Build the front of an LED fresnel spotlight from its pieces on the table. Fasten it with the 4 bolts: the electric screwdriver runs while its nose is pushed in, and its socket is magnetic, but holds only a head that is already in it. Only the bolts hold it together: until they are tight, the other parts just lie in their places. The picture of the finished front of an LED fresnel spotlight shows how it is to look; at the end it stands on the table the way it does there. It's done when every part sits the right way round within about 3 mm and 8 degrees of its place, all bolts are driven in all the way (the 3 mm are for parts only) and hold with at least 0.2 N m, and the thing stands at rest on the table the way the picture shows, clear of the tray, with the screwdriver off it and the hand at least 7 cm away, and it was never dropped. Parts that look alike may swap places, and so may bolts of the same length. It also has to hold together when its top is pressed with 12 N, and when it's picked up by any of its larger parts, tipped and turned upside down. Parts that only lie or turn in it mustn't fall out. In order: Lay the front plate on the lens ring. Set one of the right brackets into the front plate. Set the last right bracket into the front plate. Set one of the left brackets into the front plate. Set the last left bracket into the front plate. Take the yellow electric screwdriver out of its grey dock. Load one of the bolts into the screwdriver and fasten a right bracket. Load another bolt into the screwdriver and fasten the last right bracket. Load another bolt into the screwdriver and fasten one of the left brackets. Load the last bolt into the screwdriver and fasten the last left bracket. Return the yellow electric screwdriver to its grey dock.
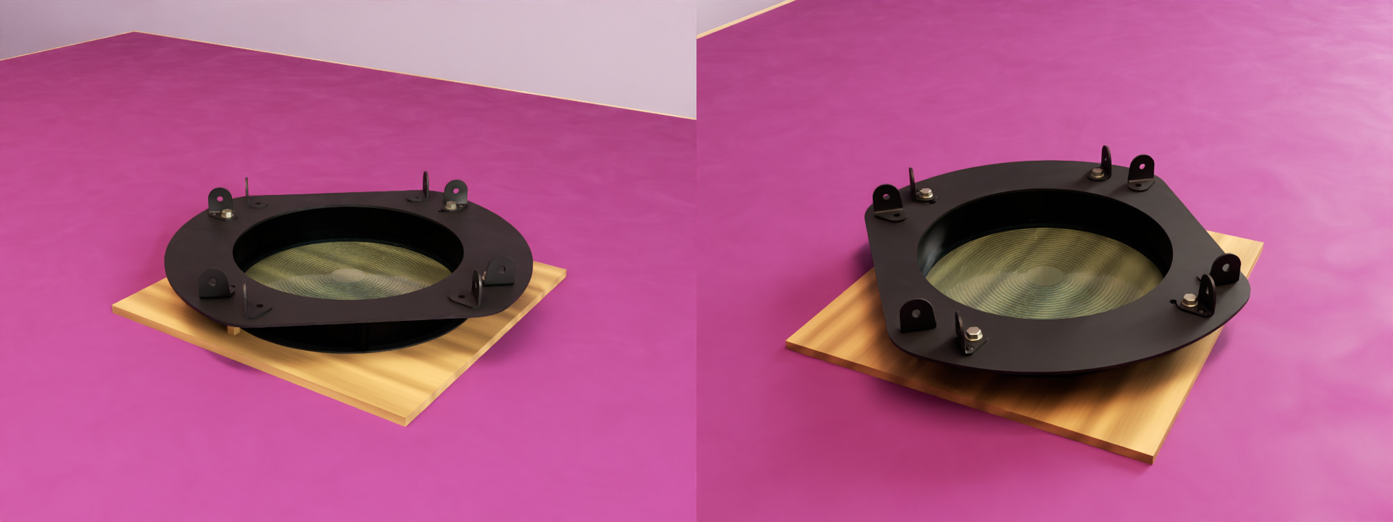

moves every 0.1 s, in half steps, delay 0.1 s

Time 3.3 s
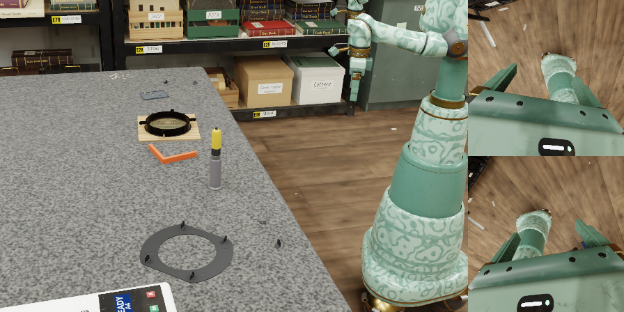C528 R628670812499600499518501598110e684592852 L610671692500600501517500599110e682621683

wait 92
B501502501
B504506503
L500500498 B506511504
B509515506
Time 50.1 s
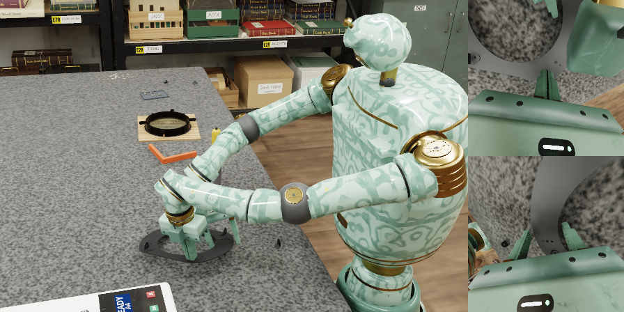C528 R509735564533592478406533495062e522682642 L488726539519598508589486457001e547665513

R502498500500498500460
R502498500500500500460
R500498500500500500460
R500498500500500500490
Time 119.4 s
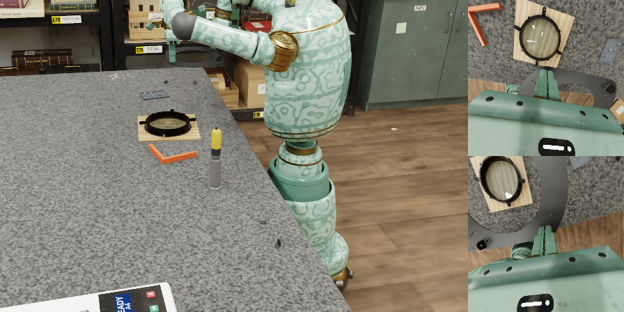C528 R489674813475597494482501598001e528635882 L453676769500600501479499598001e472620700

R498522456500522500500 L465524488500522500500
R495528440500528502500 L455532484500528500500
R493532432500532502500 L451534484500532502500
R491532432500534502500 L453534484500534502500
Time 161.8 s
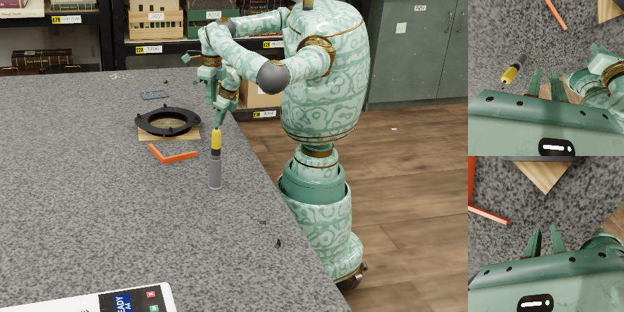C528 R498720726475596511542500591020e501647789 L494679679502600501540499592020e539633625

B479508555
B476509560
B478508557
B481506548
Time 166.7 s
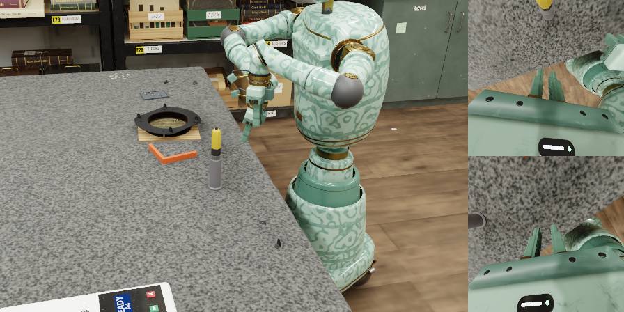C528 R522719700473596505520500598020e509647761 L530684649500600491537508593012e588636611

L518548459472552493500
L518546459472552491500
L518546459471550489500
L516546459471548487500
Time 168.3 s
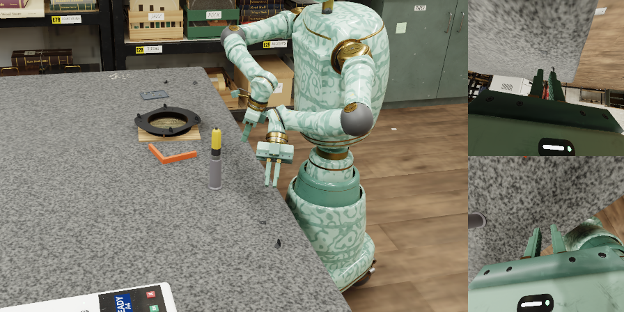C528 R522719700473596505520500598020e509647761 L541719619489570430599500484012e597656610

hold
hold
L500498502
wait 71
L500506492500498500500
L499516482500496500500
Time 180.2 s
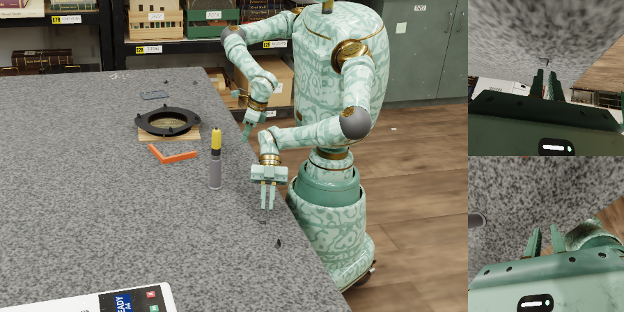C528 R522719700473596505520500598020e509647761 L539732606496571429600500494012e596659611

L501510488
L499516484
L499516484
L501516484
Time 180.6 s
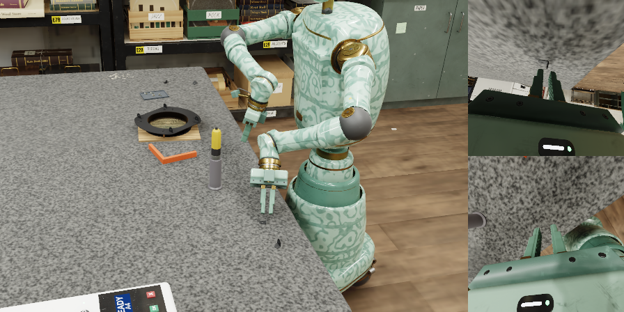C528 R522719700473596505520500598020e509647761 L538735603496571429600500494012e596660611

L501512486
L501508488
L500506494500500500500
hold
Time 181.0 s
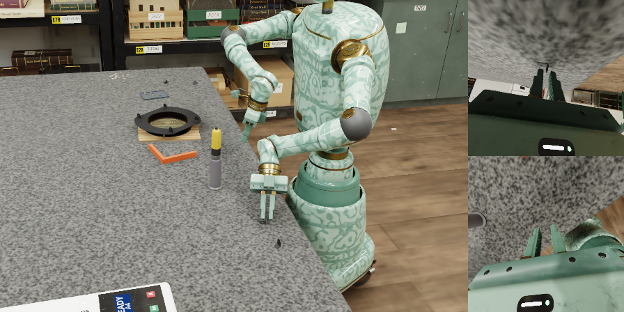C528 R522719700473596505520500598020e509647761 L539737600496571429600500494012e597660611

L500500500
hold
L500498500500500500496
hold
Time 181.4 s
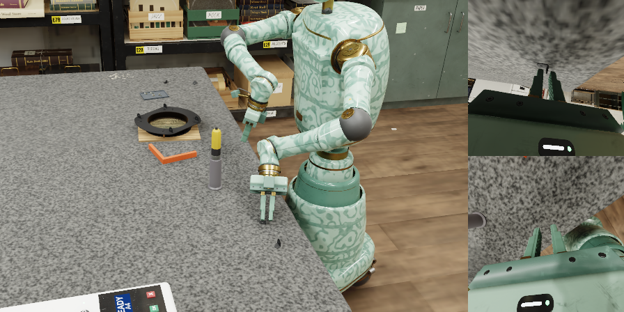C528 R522719700473596505520500598020e509647761 L538738600496571429600500494010e596661611

L500498500500500500497
hold
hold
hold
L502500502500500500497
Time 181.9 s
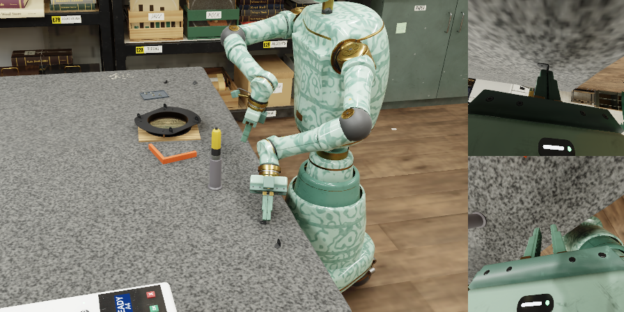C528 R522719700473596505520500598020e509647761 L538738600496571430600500494001e596660611

hold
hold
L500500500500500500504
hold
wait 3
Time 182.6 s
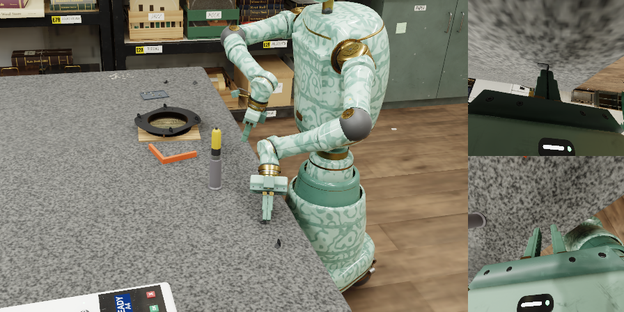C528 R522719700473596505520500598020e510647761 L538738600496571429600500494001e596661611

hold
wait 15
R500498500500498500506 L500498500
R498496502502486498500 L500486502
R494494504502470496500 L500468502
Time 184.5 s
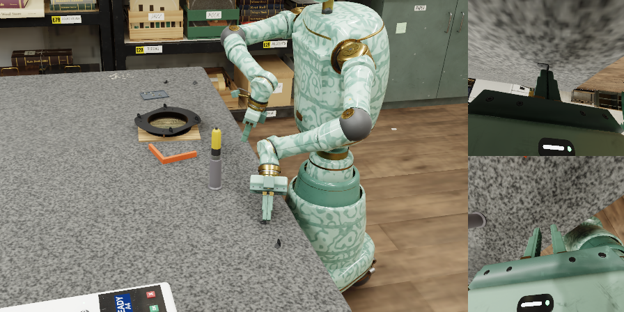C528 R522719700473596505519500598026e509647761 L538738600496571430600500494001e596661611

R492490506502454494500 L500446502
R492488508504442494500 L500430502
R492486508504436494500 L500416500
R490486508502434496500 L502404498
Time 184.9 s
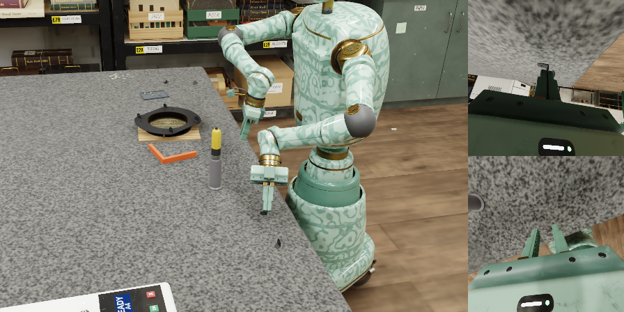C528 R520717701476597499489498599026e507649766 L538728601496571430600500494001e599657610

R490484507500434498500 L502398498
R490486508500436500500e488522539 L500396498
R490488507500436500500 L500396500
R488488507500436502500 L500396502
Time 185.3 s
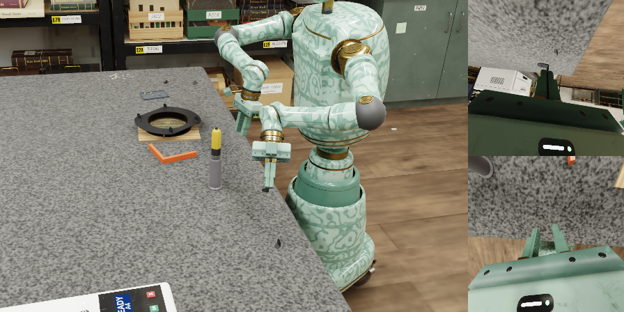C528 R518714702481597488439498579026e503653777 L538704600496571430600500494001e605648608

R488486507500434504500 L500398504
R490484507498434504500 L496400508504502498500
R492484506496434506500 L486412531514510493500e486466499
R490484508496436508500 L475428555525518489500
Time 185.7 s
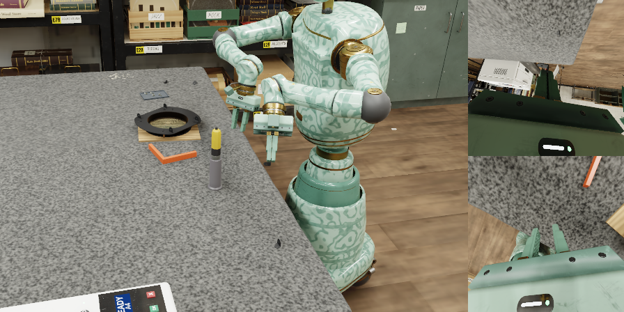C528 R516711703486597480412497547026e501655782 L538686601495572431600500493001e606644608

R490486508494436508500 L468456580535526486500
R490486508495436510500 L465480596541534486500
R490484507495436512500e500522534 L461496606545538488500
R490484507493436514500 L460502610546540492500
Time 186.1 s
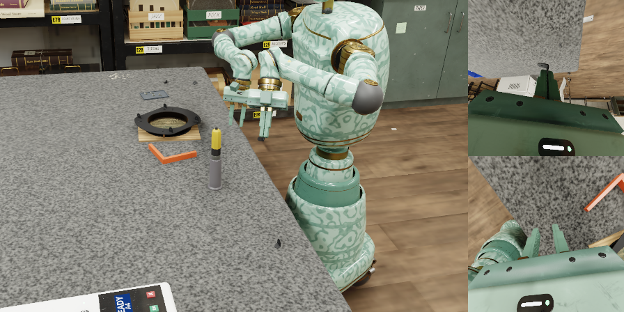C528 R514708704492595471400492503026e500659790 L532676617492586450597495474001e599638608

R488484509493436514500 L461504608546542496500
R488484509491436514500 L461504608546544498500
R490486508491438516500 L461502608546544500500
R490486508489438519500 L460500612546544504500
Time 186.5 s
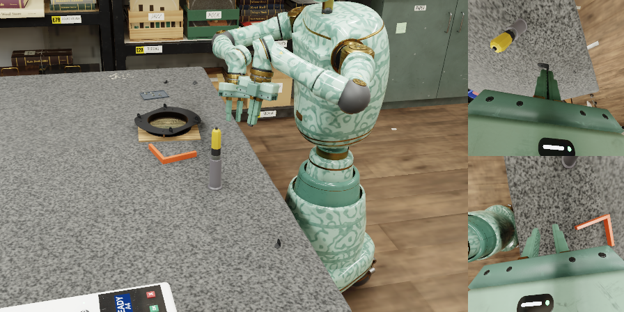C528 R512705705498593463411481458026e501662797 L524676640486598483584503446001e591639610

R490486508487438521500 L458498612544544508500
R492486508487438521500 L458496612545544512500
R490486508487440523500 L458496612545542514500
R488484509487442523500 L460496610545542518500
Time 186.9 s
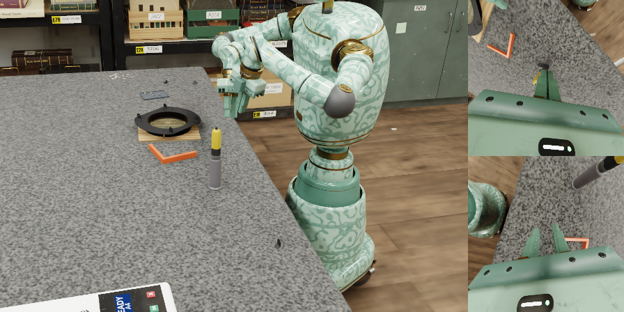C528 R510702707503589455442465427026e501665803 L516676663482597519563526427001e582645612

R488484507485442525500 L459502608545540520500
R490484507483442527500 L461510604543538522500
R492484506483442527500 L469534590537530522500
R490484507483442529500 L475558569531524518500
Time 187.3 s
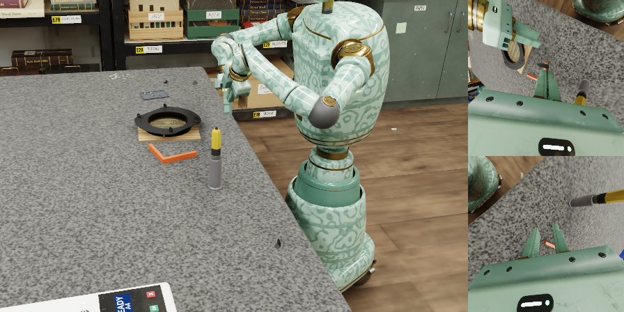C528 R508699709508585448484450415026e503668809 L507676686482583553535556425001e573657618

R490484505481444529500e511524517 L484580543521514513500
R488484507480446531500 L491594522510506507500
R488484509480448531500 L495586516
R491484510480448533500 L495568518502500502500
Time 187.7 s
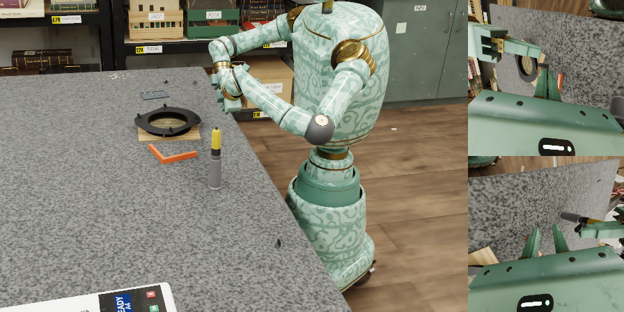C528 R506695710513580441530441425026e505672813 L504691696482572567521569431001e574672623

R491484510480448535500 L495548520
R492486508478450533500 L497532522
R496494498480456531500 L499516516
R499508486483466525500
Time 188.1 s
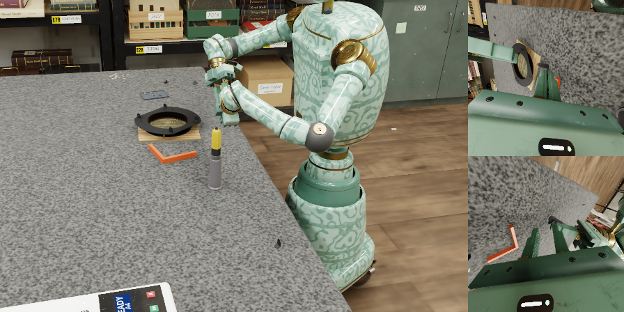C528 R504692713517574435568443453026e507676816 L503702700481571568520570432001e574679627

R503518478491480514500
R505522478
R505514488
R504504496
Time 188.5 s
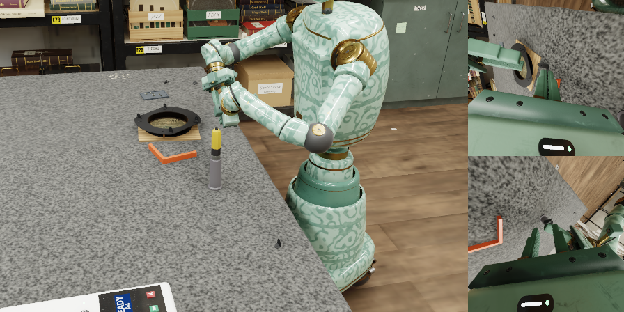C528 R504696709520571433580449470026e509680813 L503703701481571568520570432001e574680627

hold
hold
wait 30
R502502498
R505506490498502500500
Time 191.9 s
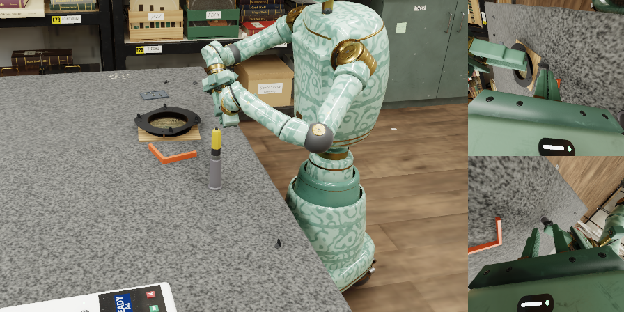C528 R504696709519571432580449469026e509680813 L503703701481571567520570432001e574680627

R509512482498504500500
R511516477
R509518480
R505514486498500500500
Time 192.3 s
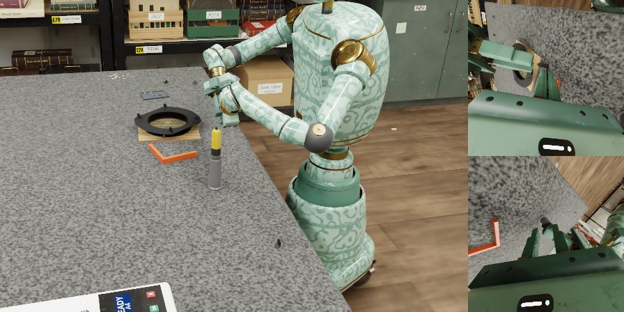C528 R506699705518571432580449468026e510682811 L503703701481571567520570431001e574680627

R503510490
R502508492
R502506496
R502502498
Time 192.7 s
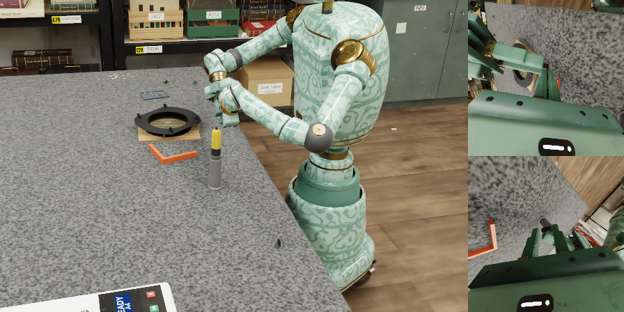C528 R506702703518570431580448469026e511684809 L503703701481571567520570431001e574680627

R502500500
R502500500500500500474
hold
hold
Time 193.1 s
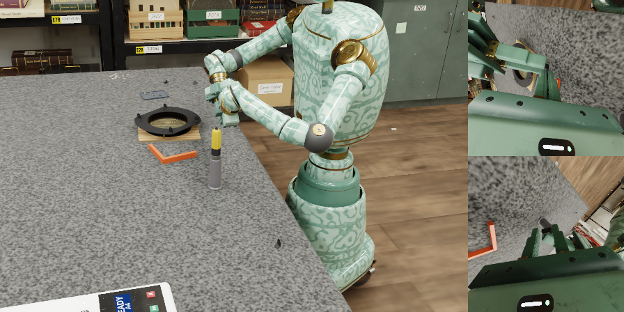C528 R506702702519570431580448469018e511685808 L502703701481571567520570431001e574680627

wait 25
L502498500500500500515
L502498500500500500509
hold
hold
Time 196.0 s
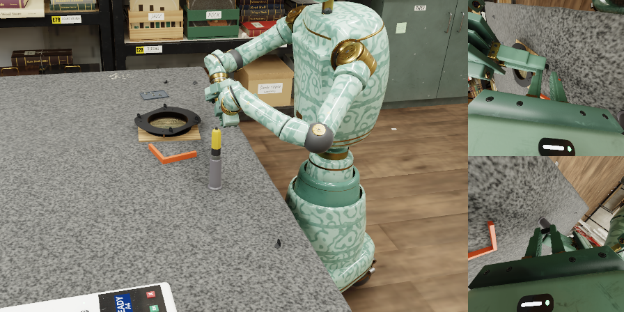C528 R506702702518570431580448469017e511685808 L503703701481571567520570432015e574680627

hold
L504494494
L505486486
L509476474
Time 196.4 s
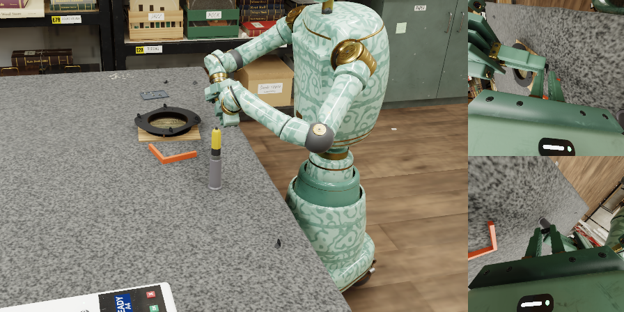C528 R506702702518570431580448469017e511685808 L503702700481571567520570432010e575679627

R500498502502502498500 L512472459498500498517
R495502514508510494500 L523484437492500496500
R486506531515518487500 L532500418488500495500
R477512551525530479500 L537512406484498495500
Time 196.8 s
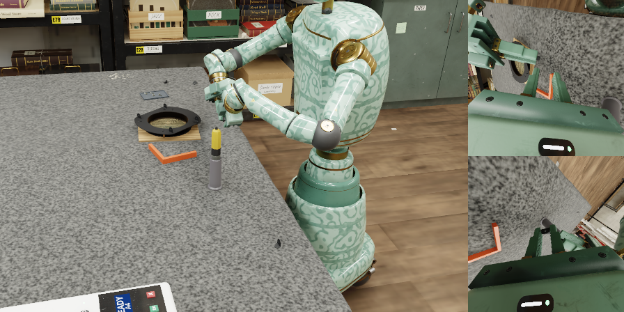C528 R505703704518572433576447463017e511684809 L506698689482574565521567429027e578675622

R471514568531538472500 L537516402482498493500
R468516576535546472500 L535516402482498493500
R468518578537548474500 L533514402482500493500
R468520578535550476500 L533518400482500493500
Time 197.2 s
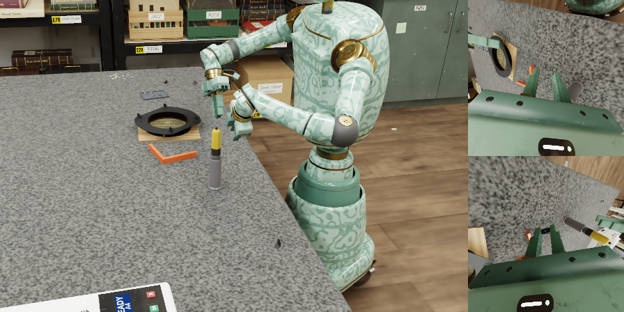C528 R499706718514582445550446432017e508677817 L514702669484582555525557422027e589668615

R468520576535550478500 L535518400482498493500
R466520578535552480500 L537518402482498493500
R464516576533554484500 L537514404482498493500
R464516578531556486500 L539516400480498493500
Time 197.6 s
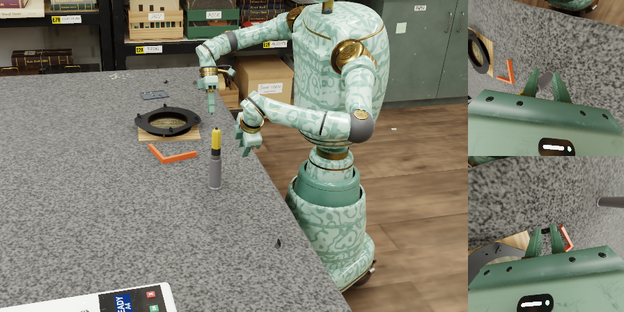C528 R492710734510592462512461409017e506670824 L521705647488589543528545415027e598662611

R466514578531556488500 L539516400480498493500
R466514576532556492500 L537514400482498493500
R466514574530558494500 L535514400482498495500
R466516576530560496500 L535516398480498495500
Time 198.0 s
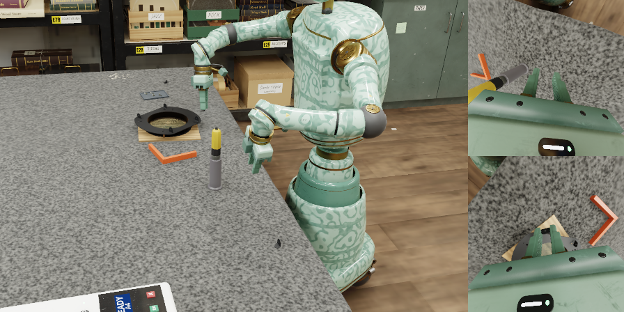C528 R484713750505598481471483406017e505663829 L529709626492595531531532411027e606657609

R466516576528556501500 L535516400480498493500
R471524564522546503500 L537514400482498493500
R478534545516534503500 L537514402482498495500
R491540522510518501500 L537512402480498495500
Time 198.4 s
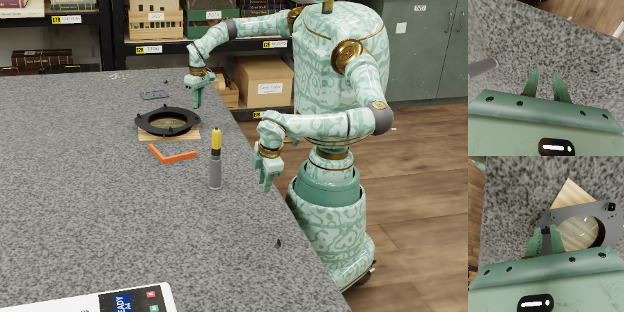C528 R477718764501600497437499422017e506659832 L537712605496598518534518408027e610654609

R498536508 L535512402480498495500
R502526502 L533514408482498495500
R500514500 L532514418484498495500
L525510439488498497500
